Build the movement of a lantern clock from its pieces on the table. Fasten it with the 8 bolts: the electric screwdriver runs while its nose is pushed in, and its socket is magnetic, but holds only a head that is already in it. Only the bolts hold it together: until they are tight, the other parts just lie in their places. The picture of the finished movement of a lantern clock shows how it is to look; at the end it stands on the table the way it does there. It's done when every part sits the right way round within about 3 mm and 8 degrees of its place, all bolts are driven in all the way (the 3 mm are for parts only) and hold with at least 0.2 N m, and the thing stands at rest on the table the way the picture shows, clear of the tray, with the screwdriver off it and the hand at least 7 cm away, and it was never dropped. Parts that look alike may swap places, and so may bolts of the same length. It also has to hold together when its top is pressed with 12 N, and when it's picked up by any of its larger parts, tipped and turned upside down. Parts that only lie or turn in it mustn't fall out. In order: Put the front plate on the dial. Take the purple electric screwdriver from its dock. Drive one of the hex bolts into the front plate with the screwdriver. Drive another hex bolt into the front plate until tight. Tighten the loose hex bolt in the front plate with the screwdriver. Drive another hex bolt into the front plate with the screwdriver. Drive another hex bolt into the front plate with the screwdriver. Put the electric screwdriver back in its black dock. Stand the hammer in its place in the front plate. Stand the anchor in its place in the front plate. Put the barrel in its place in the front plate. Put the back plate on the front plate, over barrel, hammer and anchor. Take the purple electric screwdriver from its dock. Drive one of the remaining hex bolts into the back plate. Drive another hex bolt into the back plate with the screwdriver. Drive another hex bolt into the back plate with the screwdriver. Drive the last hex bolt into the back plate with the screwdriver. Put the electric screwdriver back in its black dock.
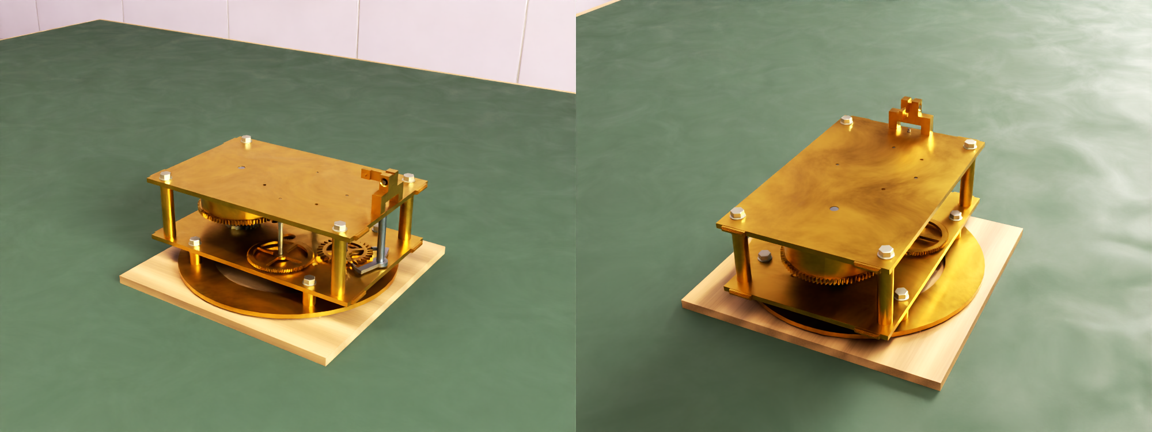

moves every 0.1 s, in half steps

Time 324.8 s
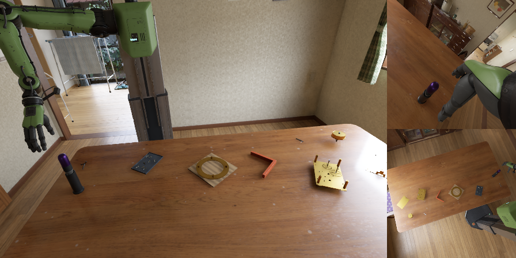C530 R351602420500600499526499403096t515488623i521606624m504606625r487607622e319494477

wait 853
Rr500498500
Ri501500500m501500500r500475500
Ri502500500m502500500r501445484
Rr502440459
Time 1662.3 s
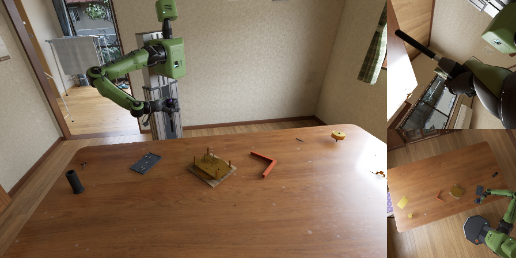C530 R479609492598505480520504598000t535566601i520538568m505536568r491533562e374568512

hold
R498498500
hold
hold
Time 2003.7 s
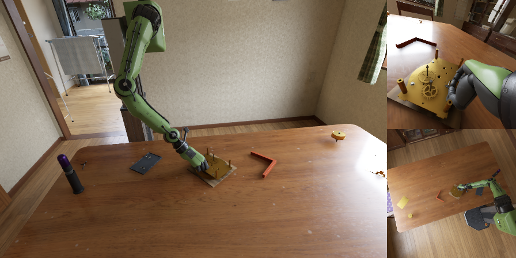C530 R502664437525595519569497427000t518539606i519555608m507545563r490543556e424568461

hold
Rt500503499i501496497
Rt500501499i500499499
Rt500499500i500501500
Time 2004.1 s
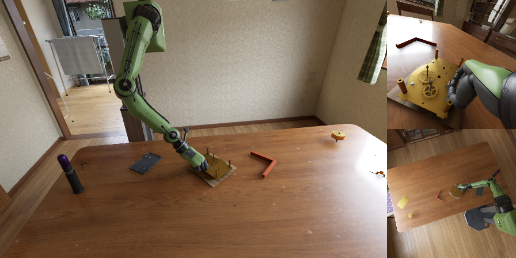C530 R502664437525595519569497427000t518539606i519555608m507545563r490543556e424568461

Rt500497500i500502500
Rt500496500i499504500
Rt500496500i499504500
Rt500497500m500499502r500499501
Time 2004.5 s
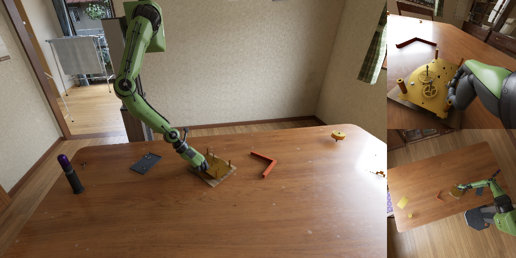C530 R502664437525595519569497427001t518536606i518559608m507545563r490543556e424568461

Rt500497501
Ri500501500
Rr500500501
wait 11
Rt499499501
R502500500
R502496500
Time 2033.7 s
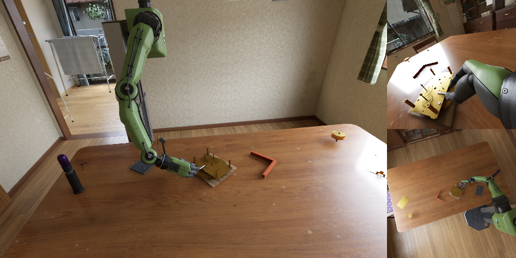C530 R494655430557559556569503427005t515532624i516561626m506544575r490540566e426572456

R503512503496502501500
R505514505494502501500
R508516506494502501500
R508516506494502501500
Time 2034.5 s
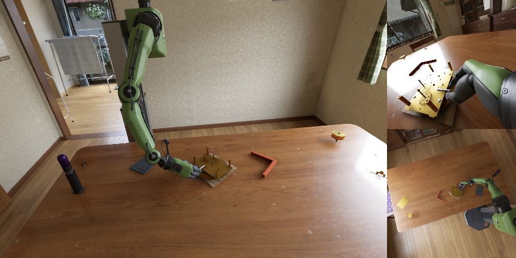C530 R497661433558563551566500425005t515532624i516561626m506544575r490540566e428575460

R507506504
R505506505498500500500
R503504503
R502502501
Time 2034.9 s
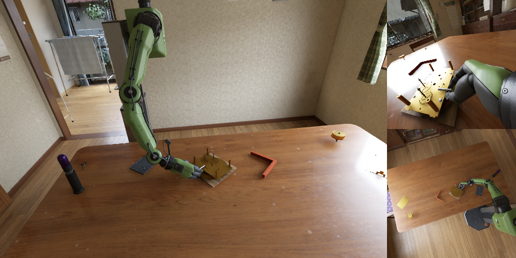C530 R498662433558564550566499425005t515532624i516561626m506544575r490540566e428576460

hold
hold
R500500502
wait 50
Rt500504500i500496500
Rt500503499i500497499m500500498r500500499
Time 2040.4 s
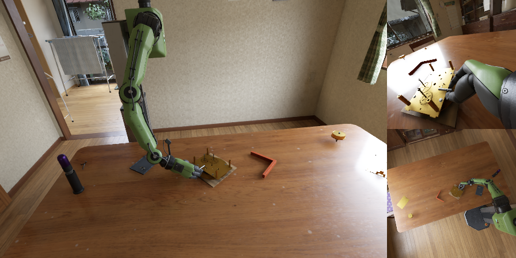C530 R498662433558564550566499425005t515533624i516561626m506544575r490540566e428576460

Rt500503499i500496499m500500497r500500497
Rt500503499i500497499m500500497
Rt500502500m500500498
Rm500500498r500500499
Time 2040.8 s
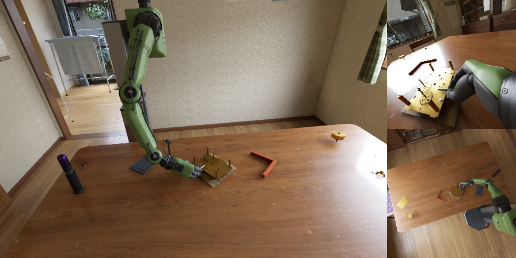C530 R498662433558564550566499425000t515536623i516556625m506544572r490540564e428576460

Rr500500499
hold
hold
hold
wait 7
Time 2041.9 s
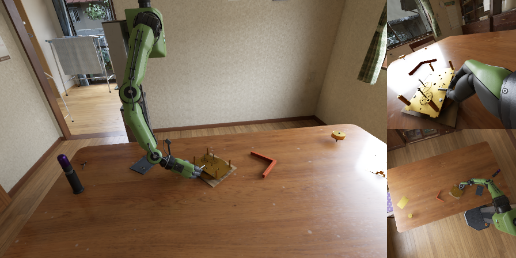C530 R498662433558564550566499425000t515537624i516556625m506544570r490540563e428576460

Rt501503499i501497499m500500499r500501499
Rt501504499m500500498r500501498
Rm500500497r500501497
Rm500500497
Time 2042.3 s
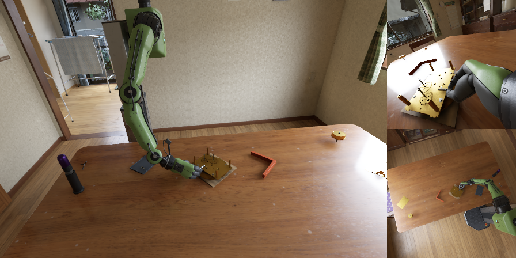C530 R498662433558564550566499425000t515538624i517556624m506544568r490542560e428576460

hold
Rr500500499
hold
hold
hold
Rm500500499
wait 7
R500498500
R498496499
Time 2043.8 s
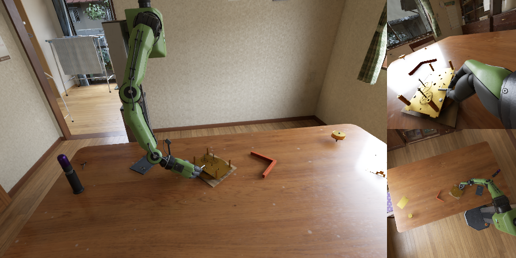C530 R498661433558564550566499425000t515538624i517556624m506544566r490542559e428576460

R498494499502498500500
R498490499
R497488497502498500500
R497486497502496501500
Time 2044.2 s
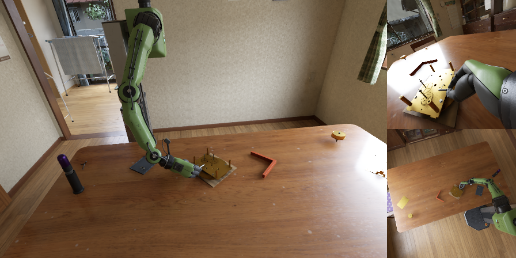C530 R497660433558563552567500426000t515538624i517556624m506544566r490542559e427575459

R497484497502496501500
R497480497502494501500
R498480499504494501500
R500484500
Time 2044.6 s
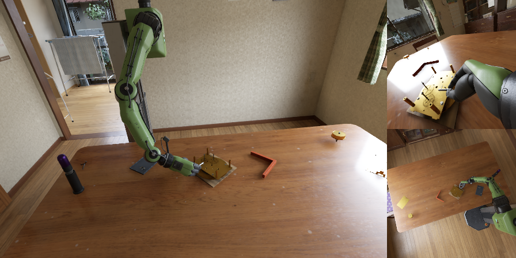C530 R496656432555563555570502428000t515538624i517556624m506544566r490542559e425571456

R500492500
R500496500
hold
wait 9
Rt501503499
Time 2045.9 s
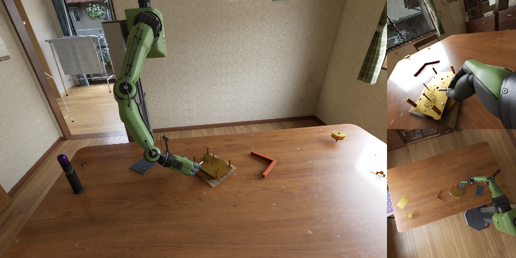C530 R496655432555562556570503429000t515538624i517556624m506544566r490542559e425570456

hold
hold
hold
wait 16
Ri500497499
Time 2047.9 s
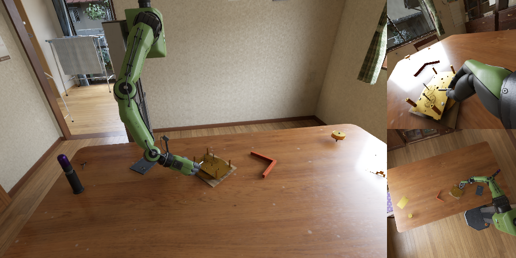C530 R496655432555562556570503429000t516538623i517556625m506544566r490542559e425570456

hold
hold
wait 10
Rt500503499
hold
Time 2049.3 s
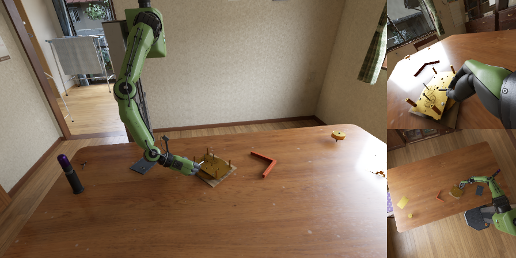C530 R496655432555562556570503429000t516538623i516556624m506544566r490542559e425570456

hold
hold
hold
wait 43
R500494500
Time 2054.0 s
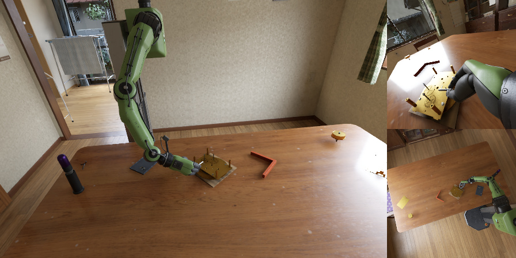C530 R496655432555562556570503429000t515538623i516556624m506544566r490542559e425570456

R500484500
R500480502
R500486502
hold
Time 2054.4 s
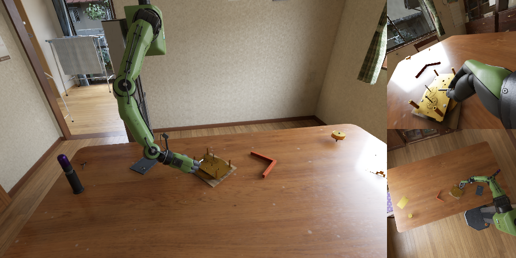C530 R496652433555562556570502429000t515538623i516556624m506544566r490542559e425567456

hold
hold
hold
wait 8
R500496500500498500500
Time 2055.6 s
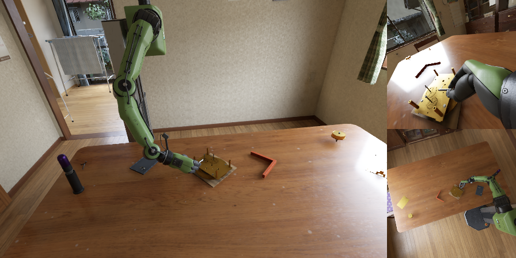C530 R496652432555562556570503429000t515538623i516556624m506544566r490542559e425567456

R501490496
R502482491500496500500
R506466484502492500500
R511452477502488500500
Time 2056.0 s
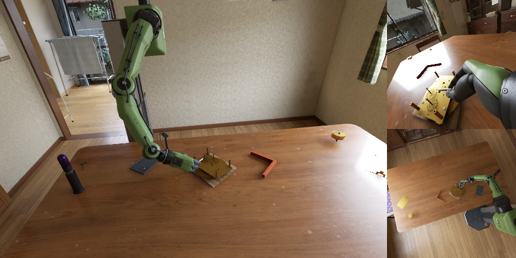C530 R497648431553562558572503431000t515538623i516556624m506544566r490542559e425564453

R514448476500486500500
R513456480500488500500
R511468487500492500500
R506480492500494500500
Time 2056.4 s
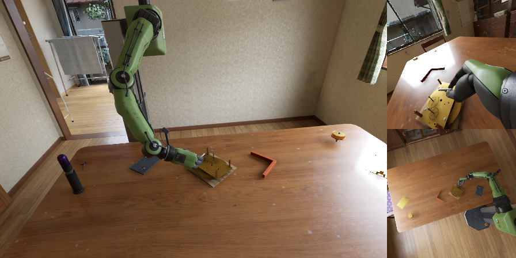C530 R499639426548562562577503437000t515538623i516556624m506544566r490542559e427557447

hold
R500498500
hold
hold
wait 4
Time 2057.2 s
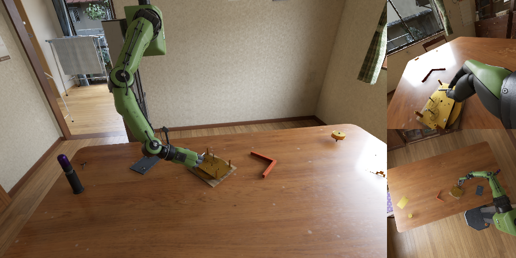C530 R499638426548562562578503438000t515538623i516556624m506544566r490542559e427556446

B503500500
B513500500
B529500500
B544500501
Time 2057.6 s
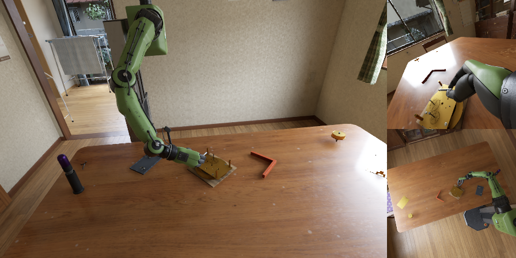C530 R503637426548562562578502438000t515538623i516556624m506544566r490542559e432557447

R513502501 B553500501
R511500501 B557500501
B556500501
B548500501
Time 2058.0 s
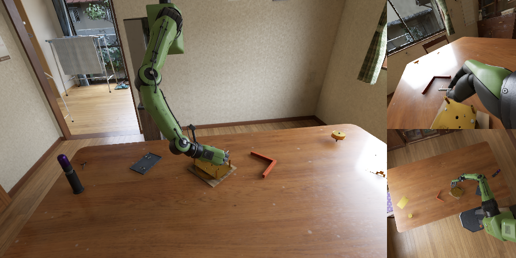C530 R529638427547562562578503438000t515538623i516556624m506544566r490542559e456556448

R494500500 B535500500
B520500500
B507500497
R484500496502502500500 B500500489
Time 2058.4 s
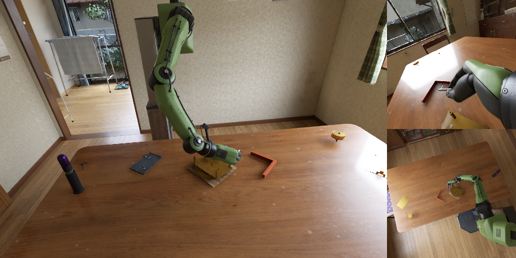C530 R539638428547562562578503438000t515538623i516556624m506544566r490542559e466556448

R473504484502504500500 B499500477
R462508475502506500500 B500500464
R457508470502506500500 B500500453
R452508473502508500500 B500500443
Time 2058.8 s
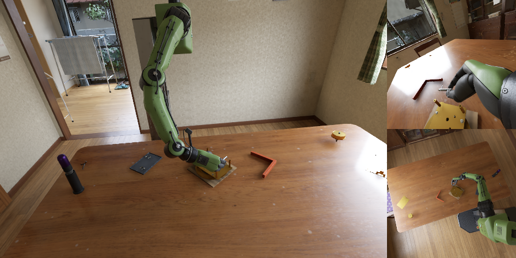C530 R519639418555561557570504428000t515538623i516556624m506544566r490542559e455558450

R449508478502508500500 B500500435
R450506484502508500500 B500500429
R460504488500506500500 B500500424
R469502493500504500500 B500500420
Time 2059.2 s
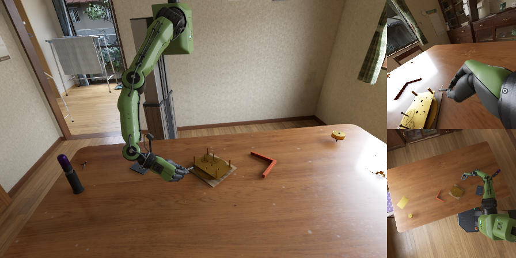C530 R479640407568561542549504413000t515538623i516556624m506544566r490542559e434561456

R477502498500504498500 B500500418
R484500500 B500500419
R494500501 B500500422
R506500499 B500500427
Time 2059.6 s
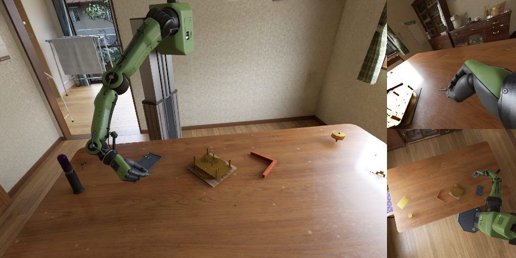C530 R440641409577560523526504404000t515538623i516556624m506544566r490542559e412562466

R518498497500498502500 B500500433
R528496495500496502500 B500500441
R536496495500494502500 B500500450
R544496493500494502500 B500500460
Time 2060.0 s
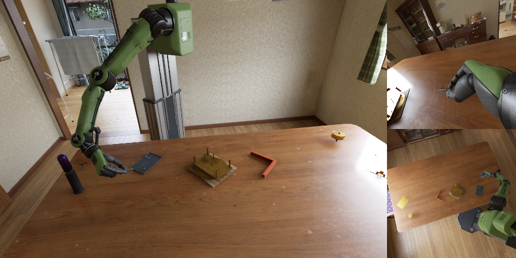C530 R418640414579561511511504401000t515538623i516556624m506544566r490542559e395560477

R549494491499492502500 B500500472
R557492487498492500500 B500500485
R561490488498492500500 B497500496
R557490489499492502500 B488500502
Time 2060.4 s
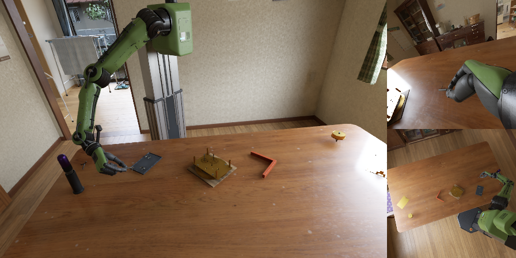C530 R421639415578561511511503401000t515538623i516556624m506544566r490542559e389558480

R542490495499494502500 B475500506
R525492500 B462500508
R514494505500498498500 B450499510
R509494504 B442499512
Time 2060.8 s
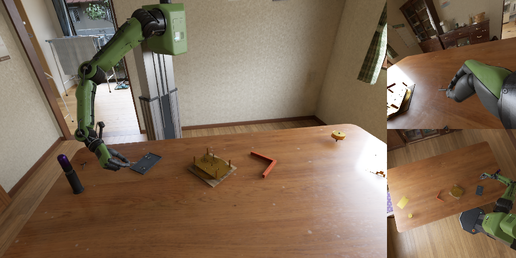C530 R421638423577562514516503401000t515538623i516556624m506544566r490542559e379556487

R511496501498498500500 B437499512
B436499511
B437499512
B443499511
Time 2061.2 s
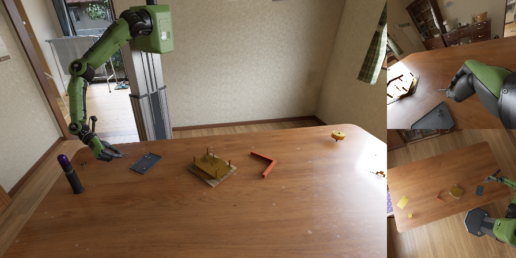C530 R407637438576563517521502402000t515538623i516556624m506544566r490542559e361556501

R500500500 B452499509
R500502498 B463500506
R495502497502502500500 B476500503
R491504496 B489500503
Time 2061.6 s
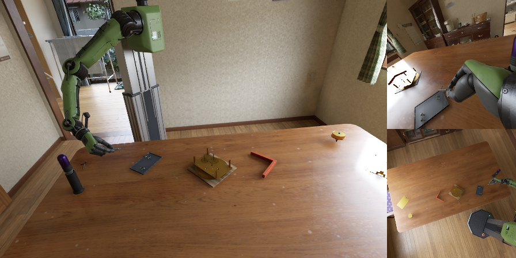C530 R395637448576562519522502402000t515538623i516556624m506544566r490542559e350556509

R499502496 B498500508
R516498498500498500500 B501500518
R535492499498496500500 B501500531
R546488503498494500500 B500500543
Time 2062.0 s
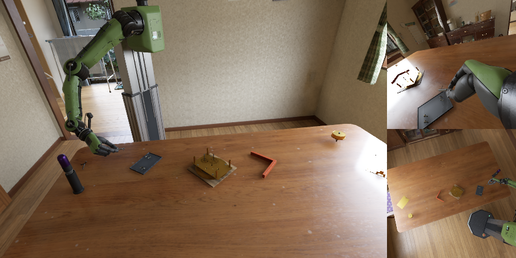C530 R404637447575562523527502404000t515538623i516556624m506544566r490542559e354556506

R551486505496494501500 B500500553
R550486508496494501500 B500500563
R546488509498494500500 B500500570
R538488511498496500500 B500500576
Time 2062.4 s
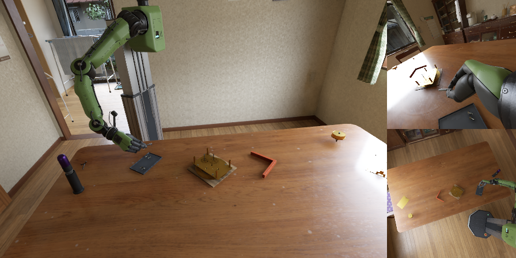C530 R440634449568563537547500412000t515538623i516556624m506544566r490542559e370554494

R528490511498496500500 B500500579
R519492510 B500500581
R512496507t499502499 B500500580
R505498503 B500500577
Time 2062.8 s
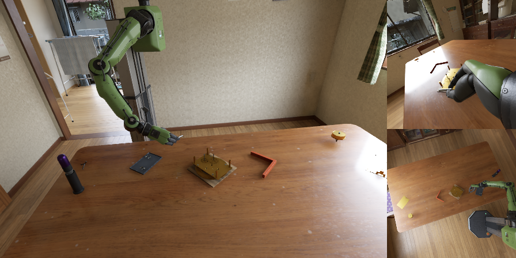C530 R477633461557563552568500427000t515538623i516556624m506544566r490542559e395553485

R498500499 B500500572
R490504492t501503500 B500500566
R482506486500502500500 B500500558
R476508479502504500500 B500500547
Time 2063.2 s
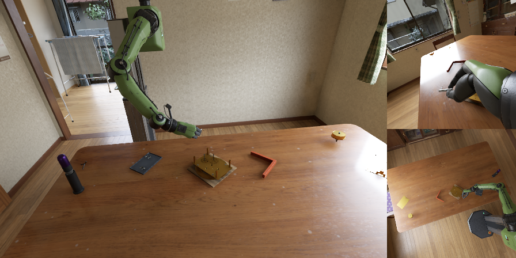C530 R501633473546563562581500441000t515538624i516555624m506544566r490542559e417553482

R470512473502506501500 B500500535
R465514468502506501500 B500500524
R462514464502506501500 B500500512
R459512463502506501500
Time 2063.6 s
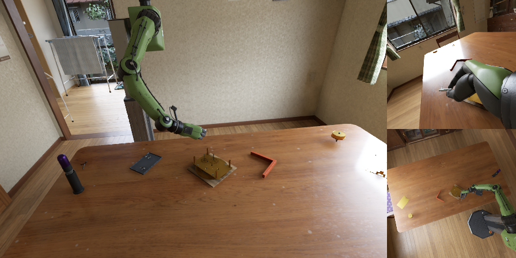C530 R504636473543562565583502444000t515538624i516556624m506544566r490542559e425555484

R465510468502506501500
R476508477
R487504489500502500500
hold
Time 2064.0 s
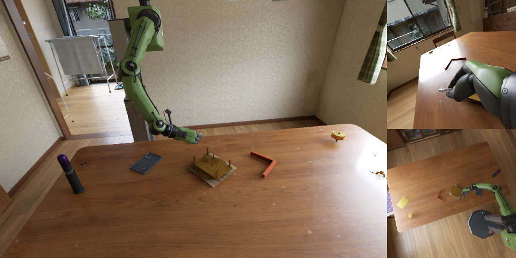C530 R498638467545562564581503441000t515538624i516556624m506544566r490542559e425556485

hold
R500500502
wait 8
Rt501504499
hold
